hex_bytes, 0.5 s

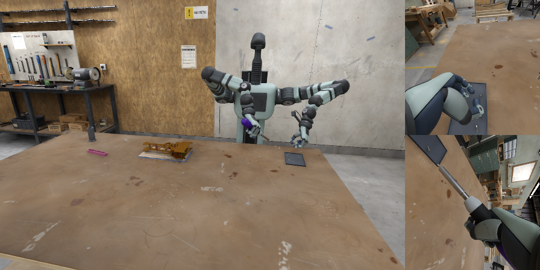R 227 384 1006, -38 89 -27, 60 2 -80, 0, tips 30 55 86, 16 30 59, 4 30 59, -8 26 55. L 472 450 1068, -63 77 8, -22 -27 94, 5, tips 15 -26 90, 15 -52 91, 5 -36 62, -9 -34 55. Base. Camera 526, 0 34 94, 100 0 0

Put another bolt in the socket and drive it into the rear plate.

4474368AE9B25928A1FFF8008008008008008008008008008008008007E077F76F87361A947EFC800800800800800800800800800800800800800800800
